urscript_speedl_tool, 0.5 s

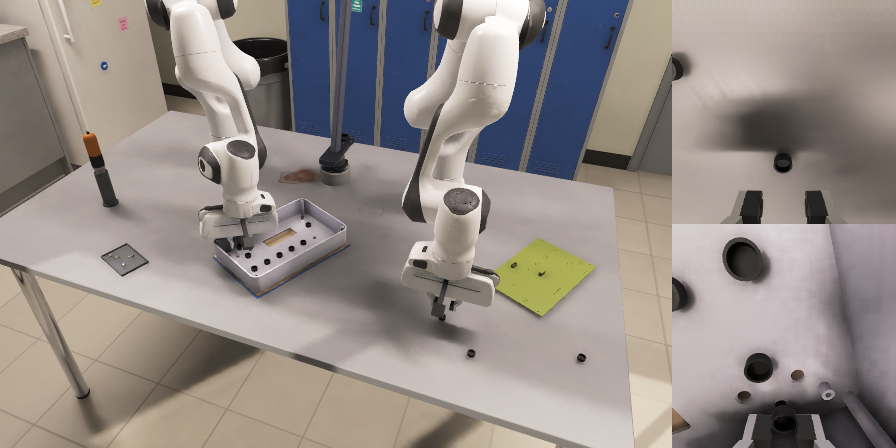R -265 843 1063, -13 99 -3, -92 -13 -36, 16. L 239 825 816, 0 100 0, -93 0 37, 28. Camera 880, 0 59 81, 100 1 0

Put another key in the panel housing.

speedl(in_tool([0.001, -0.005, 0.004, 0.00, 0.00, 0.00]), a=5) # right
rq_move(254) # right
speedl(in_tool([0.000, 0.000, 0.000, 0.00, 0.00, 0.00]), a=5) # left
rq_move(165) # left
